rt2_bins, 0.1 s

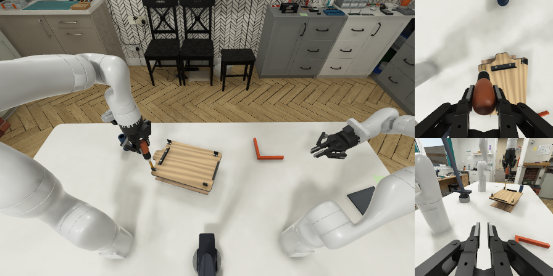R 345 -446 968, -31 92 -23, 95 32 0, 13. L 341 237 1022, 1 -2 -100, 89 -45 2, 34. Camera -84 -1 1581, 63 -1 -77, -1 -100 0

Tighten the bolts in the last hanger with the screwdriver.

0 128 128 128 128 128 128 216 128 128 128 128 128 128 255
